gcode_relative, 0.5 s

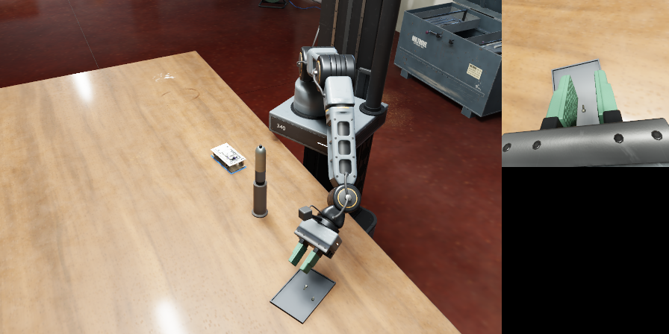R 652 355 88, 85 -6 -53, -7 -100 0, 24. Base. Camera 1279 721 934, -61 -50 -61, -63 77 0

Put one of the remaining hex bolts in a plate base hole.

G91 G1 X-6.3 Y16.4 Z-39.8 A-0.4 B0.0 C2.5 S23.6
